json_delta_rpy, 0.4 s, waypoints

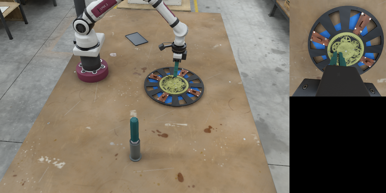R 451 -31 816, 0 0 -100, -9 -100 0, 6. Camera 385 -996 1563, -7 72 -69, 100 10 0

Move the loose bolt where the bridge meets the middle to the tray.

{"arm": {"position": {"x": -66.4, "y": 110.9, "z": 6.2}, "rotation": {"roll": 0.4, "pitch": 0.0, "yaw": 25.1}, "grip": 0.04}}
